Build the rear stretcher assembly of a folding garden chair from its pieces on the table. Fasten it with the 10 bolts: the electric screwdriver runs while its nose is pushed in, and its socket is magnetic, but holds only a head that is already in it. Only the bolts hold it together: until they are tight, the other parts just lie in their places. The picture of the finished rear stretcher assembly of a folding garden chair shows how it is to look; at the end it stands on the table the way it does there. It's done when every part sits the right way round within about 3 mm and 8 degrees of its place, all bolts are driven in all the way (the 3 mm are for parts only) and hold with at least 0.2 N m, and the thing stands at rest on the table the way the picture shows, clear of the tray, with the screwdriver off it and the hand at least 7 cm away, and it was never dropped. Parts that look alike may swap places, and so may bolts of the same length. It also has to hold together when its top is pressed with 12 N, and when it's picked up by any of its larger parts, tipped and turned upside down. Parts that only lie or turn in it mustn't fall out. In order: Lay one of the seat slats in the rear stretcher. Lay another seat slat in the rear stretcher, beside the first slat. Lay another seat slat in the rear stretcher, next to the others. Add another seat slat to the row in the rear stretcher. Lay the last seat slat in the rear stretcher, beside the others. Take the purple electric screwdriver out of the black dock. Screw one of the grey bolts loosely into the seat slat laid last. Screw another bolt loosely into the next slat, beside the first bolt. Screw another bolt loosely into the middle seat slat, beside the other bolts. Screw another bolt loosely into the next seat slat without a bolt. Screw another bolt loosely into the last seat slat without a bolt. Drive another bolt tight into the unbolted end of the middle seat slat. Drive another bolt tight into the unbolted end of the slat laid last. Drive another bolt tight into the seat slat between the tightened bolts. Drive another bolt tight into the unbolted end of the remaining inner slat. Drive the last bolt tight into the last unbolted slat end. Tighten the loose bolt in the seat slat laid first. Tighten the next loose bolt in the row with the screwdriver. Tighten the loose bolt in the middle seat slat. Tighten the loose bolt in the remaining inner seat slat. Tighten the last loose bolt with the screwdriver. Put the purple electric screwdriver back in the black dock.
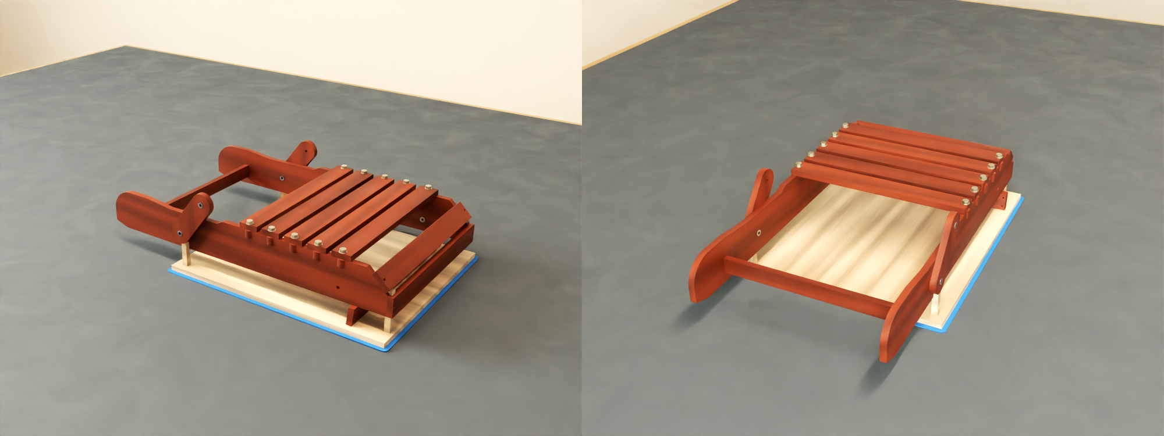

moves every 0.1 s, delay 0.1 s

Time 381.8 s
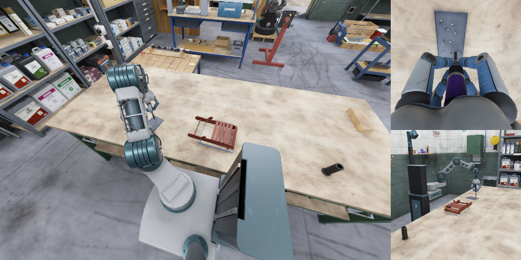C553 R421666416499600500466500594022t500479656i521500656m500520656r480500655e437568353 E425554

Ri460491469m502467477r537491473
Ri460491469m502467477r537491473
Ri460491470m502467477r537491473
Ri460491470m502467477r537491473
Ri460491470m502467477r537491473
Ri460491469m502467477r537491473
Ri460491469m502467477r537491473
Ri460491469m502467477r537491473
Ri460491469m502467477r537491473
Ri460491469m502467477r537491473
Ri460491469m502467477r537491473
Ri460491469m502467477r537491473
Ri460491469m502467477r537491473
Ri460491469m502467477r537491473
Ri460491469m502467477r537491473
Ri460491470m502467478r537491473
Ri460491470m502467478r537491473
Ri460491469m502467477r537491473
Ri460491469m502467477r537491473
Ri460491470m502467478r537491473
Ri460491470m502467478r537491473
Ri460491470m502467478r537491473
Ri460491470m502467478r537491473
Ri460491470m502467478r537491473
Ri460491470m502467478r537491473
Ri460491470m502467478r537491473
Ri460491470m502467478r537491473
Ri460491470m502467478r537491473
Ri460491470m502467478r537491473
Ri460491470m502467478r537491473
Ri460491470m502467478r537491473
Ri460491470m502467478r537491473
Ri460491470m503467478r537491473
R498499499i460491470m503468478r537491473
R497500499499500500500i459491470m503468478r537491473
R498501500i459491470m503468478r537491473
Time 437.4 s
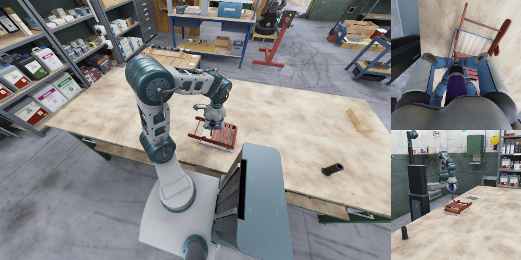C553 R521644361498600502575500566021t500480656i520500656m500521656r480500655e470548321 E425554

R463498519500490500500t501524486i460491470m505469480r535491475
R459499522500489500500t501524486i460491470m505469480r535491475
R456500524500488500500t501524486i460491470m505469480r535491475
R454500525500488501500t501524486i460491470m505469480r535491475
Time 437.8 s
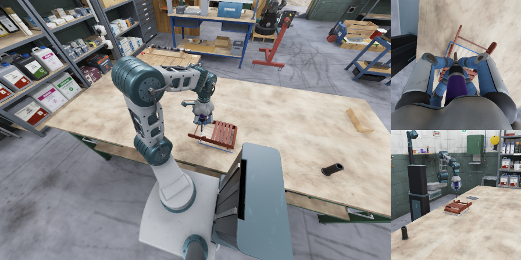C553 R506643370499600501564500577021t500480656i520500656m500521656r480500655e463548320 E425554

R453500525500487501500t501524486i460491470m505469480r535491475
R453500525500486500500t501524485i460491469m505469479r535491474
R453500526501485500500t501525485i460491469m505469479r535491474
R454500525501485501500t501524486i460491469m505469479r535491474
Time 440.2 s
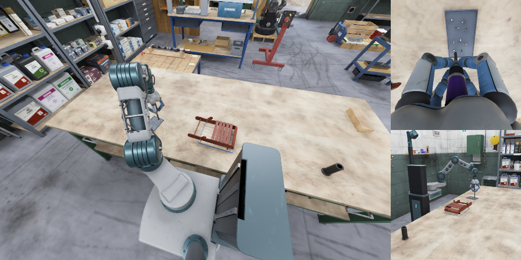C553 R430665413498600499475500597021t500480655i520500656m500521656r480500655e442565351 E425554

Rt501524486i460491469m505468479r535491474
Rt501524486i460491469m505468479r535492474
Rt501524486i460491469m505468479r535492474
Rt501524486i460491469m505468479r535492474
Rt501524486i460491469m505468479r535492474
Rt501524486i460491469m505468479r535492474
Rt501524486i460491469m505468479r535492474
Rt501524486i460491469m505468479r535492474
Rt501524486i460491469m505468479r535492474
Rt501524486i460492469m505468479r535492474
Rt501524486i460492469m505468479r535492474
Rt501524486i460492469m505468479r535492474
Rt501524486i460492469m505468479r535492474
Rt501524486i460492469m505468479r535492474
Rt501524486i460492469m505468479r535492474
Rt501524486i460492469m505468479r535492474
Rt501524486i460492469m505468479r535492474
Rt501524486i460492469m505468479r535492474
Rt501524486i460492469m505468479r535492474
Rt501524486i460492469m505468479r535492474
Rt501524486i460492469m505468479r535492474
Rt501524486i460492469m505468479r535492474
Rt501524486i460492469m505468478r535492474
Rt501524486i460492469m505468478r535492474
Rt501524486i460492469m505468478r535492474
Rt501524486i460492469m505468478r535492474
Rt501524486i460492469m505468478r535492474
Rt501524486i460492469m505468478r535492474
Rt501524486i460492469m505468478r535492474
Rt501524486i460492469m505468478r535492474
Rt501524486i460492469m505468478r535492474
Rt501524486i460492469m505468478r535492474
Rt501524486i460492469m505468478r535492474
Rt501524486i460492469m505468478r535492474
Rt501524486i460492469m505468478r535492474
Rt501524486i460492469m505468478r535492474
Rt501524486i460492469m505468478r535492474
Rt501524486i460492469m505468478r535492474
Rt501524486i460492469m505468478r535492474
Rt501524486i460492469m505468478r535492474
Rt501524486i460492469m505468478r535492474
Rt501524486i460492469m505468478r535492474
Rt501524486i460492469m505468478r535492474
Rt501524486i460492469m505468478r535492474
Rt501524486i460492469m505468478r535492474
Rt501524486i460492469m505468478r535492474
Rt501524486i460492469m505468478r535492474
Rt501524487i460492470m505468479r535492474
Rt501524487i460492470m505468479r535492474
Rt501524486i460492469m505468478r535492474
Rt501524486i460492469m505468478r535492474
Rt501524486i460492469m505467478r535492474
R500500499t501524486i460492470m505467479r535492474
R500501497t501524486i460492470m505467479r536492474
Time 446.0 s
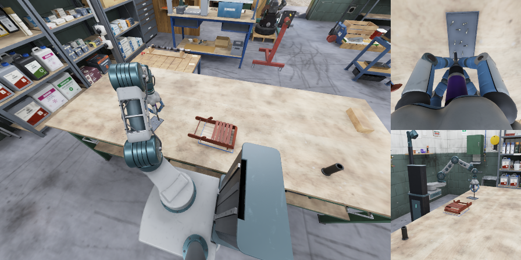C553 R430666411498600499475501597021t500480656i520500656m500521656r480500655e442565350 E425554

R500502500t501524486i460492469m505467478r536492474
R500502501t501524486i460492469m505467478r536492474
R500501500500505500500t501524486i460492470m505467478r535492474
R501500499500514500500t501524486i460492470m505467478r535492474
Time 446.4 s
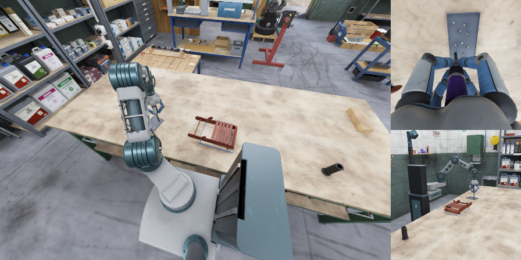C553 R430667411498600499475501597021t500480656i520500656m500521656r480500655e442565351 E425554

R501500499500523500500t501524486i460492470m505467478r536492474
R501500499500531500500t501524486i460492470m505467478r536492474
R501500499501535500500t501524486i460492470m505467478r536492474
R501500498501536500500t501524486i460492470m505467478r536492474
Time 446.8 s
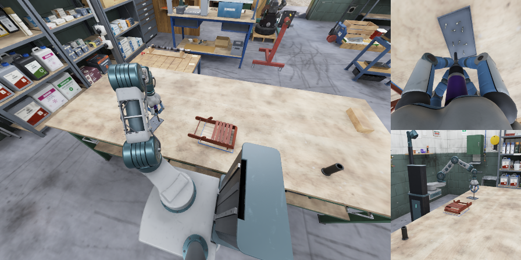C553 R430667410498600499506501600021t500480656i520500656m500521656r480500655e442565350 E425554

R501500498500532500500t501524486i460492470m505467478r536492474
R501500499500526500500t501524486i460492470m505467478r536492474
R501499500500518500500t501524486i460492470m505467478r536492474
R500498499t501524486i460492470m505467478r536492474
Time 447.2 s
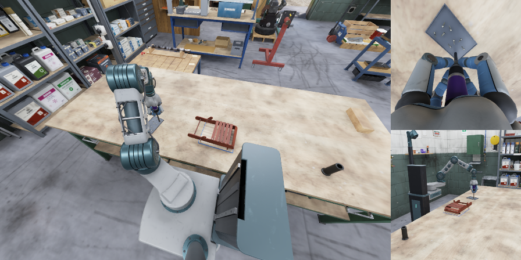C553 R431667410498600501551500586021t500480656i520500656m500521656r480500655e441565348 E425554

R500497500t501524486i460492470m505467478r536492474
R500496502t501524486i460492470m505467478r536492474
R499495504t501524486i460492470m505467478r536492474
R498497506t501524486i460492470m505467478r536492474
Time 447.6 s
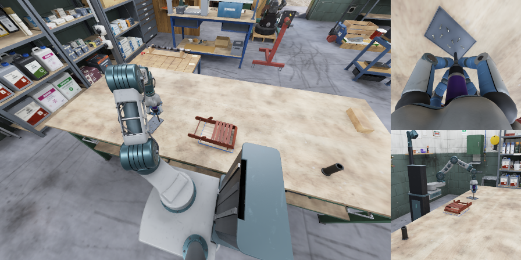C553 R431667410498600501557500582021t500480656i520500656m500521656r480500655e441565348 E425554

R498498507t501524486i460492470m505467478r536492474
R498499506t501524486i460492470m505467478r536492474
R498499505t501524486i460492470m505467478r536492474
Rt501524486i460492470m505467478r536492474
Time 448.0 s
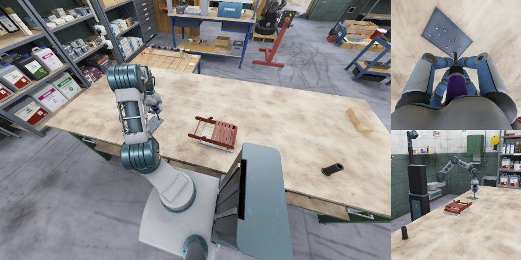C553 R430666413498600501557500582021t500480656i520500656m500521656r480500655e441566349 E425554

Rt501524486i460492470m505467478r536492474
Rt501524486i460492470m505467478r536492474
Rt501524486i460492470m505467478r536493474
Rt501524486i460492470m505467478r536493474
Rt501524486i460492470m505467478r536493474
Rt501524486i460492470m505467478r536493474
Rt501524486i460492470m505467478r536493474
Rt501524486i460492470m505467478r536493474
Rt501524486i460492470m505467478r536493474
Rt501524486i460492470m505467478r536493474
Rt501524486i460492470m505467478r536493474
Rt501524486i460492470m505467478r536493474
Rt501524486i460492470m505467478r536493474
Rt501524486i460492470m505467478r536493474
Rt501524486i460492470m505467478r536493474
Rt501524486i460492470m505467478r536493474
Rt501524486i460492470m505467478r536493474
Rt501524486i460492470m505467478r536493474
Rt501524486i460492470m505467478r536493474
Rt501524486i460492470m505467478r536493474
Rt501524486i460492470m505467478r536493474
Rt501524486i460493470m505467478r536493474
Rt501524486i460493470m505467478r536493474
Rt501524486i460493470m505467478r536493474
Rt501524486i460493470m505467478r536493474
Rt501524486i460493470m505467478r536493474
Rt501524486i460493470m505467478r536493474
Rt501524486i460493470m505467478r536493474
Rt501524486i460493470m505467478r536493474
Rt501524486i460493470m505467478r536493474
Rt501524486i460493470m505467478r536493474
Rt501524486i460493470m505467478r536493474
Rt501524486i460493470m505467478r536493474
R500499499t501524486i460493470m505467478r536493474
R498499497t501524486i460493470m505467478r536493474
R497499495t501524486i460493470m505467478r536493474
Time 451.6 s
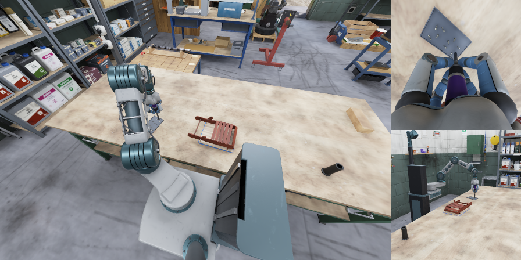C553 R430666413498600501557500582021t500480656i520500656m500521656r480500655e441566350 E425554

R497499494t501524486i460493470m505467478r536493474
R498500495t501524486i460493470m505467478r536493474
R500501497t501524486i460493470m505467478r536493474
R501502499t501524486i460493470m505467478r536493474
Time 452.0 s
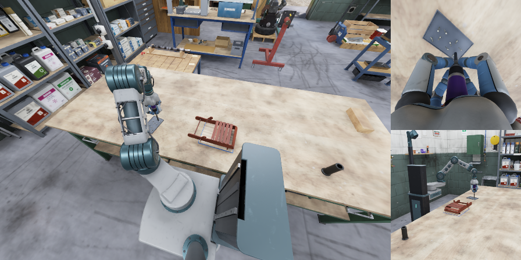C553 R429666411498600501557500582021t500480656i520500656m500521656r480500655e440565349 E425554

R501502500t501524486i460493470m505467478r536493474
R501501500t501524486i460493470m505467478r536493474
R502499499t501524486i460493470m505467478r536493474
R504499499t501524486i460493470m505467478r536493474
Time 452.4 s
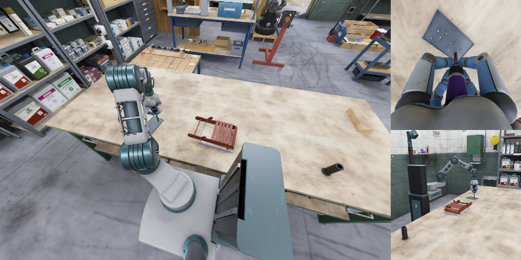C553 R429668411498600501557500582021t500480656i520500656m500521656r480500655e440566349 E425554

R505498499t501524486i460493470m505466477r536493474
R504498499t501524486i460493470m505466477r536493474
R502497499t501524485i460493470m505466477r536493473
R501497499t501524485i460493470m505466477r536493473
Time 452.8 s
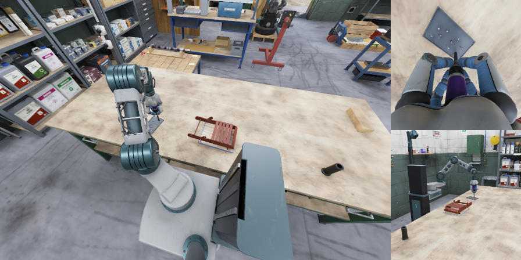C553 R431667411498600501557500582021t500480656i520500656m500520656r480500655e441565348 E425554

R502496499t501524486i460493470m505466477r536493474
R502496499t501523487i460493470m505466477r536493474
R502496499t501523487i460493470m505466477r536493474
R502497498t501523487i460493470m505466477r536493474
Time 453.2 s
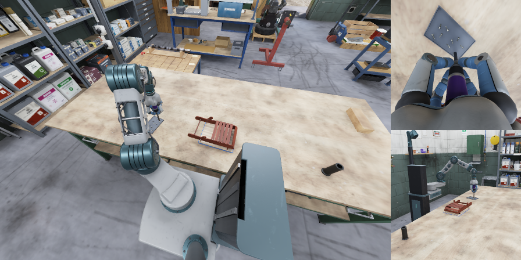C553 R431666410498600501557500582021t500480656i520500656m500521656r480500655e441564348 E425554

R503498498t501523486i460493470m505466477r536493473
R503498498t501524486i460493470m505466477r536493474
R503498499t501523486i460493470m505466477r536493473
R503498499t501523487i460493470m505466477r536493474
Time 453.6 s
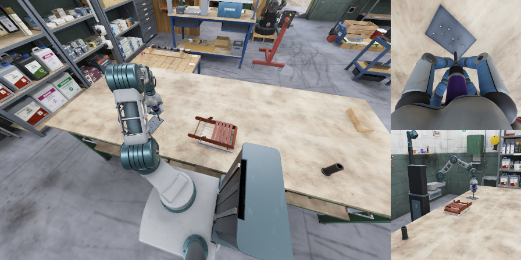C553 R432665410498600501557500582021t500480656i520500656m500521656r480500655e442564347 E425554

R503498498t501523487i460493470m505466477r536493474
Rt501523486i460493470m505466477r536493473
Rt501524486i460493470m505466477r536493473
Rt501523486i460493470m505466477r536493473
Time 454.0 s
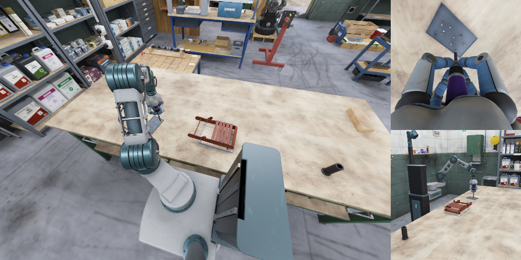C553 R433665409498600501557500582021t500480656i520500656m500521656r480500655e442563346 E425554

R500497500t501523487i460493470m505466477r536493474
R501496500t501523487i460493470m505466477r536493474
R502496500t501523486i460493470m505466477r536493473
R504496501t501524486i460493470m505466477r536493473
